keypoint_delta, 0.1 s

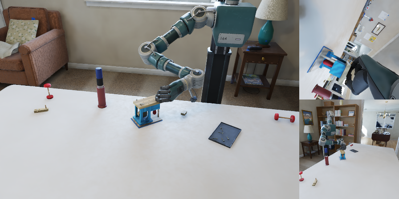R 31 548 948, -96 23 16, -16 -1 -99, 0, tips 18 40 106, 19 53 108, 6 45 63, -10 43 56, -22 42 51. Base. Camera 662, 1 51 86, 100 -1 0

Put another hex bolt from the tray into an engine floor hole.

R500500500501500504499500496t501505497i501496498m500500500r500500500l500500500 B500500500
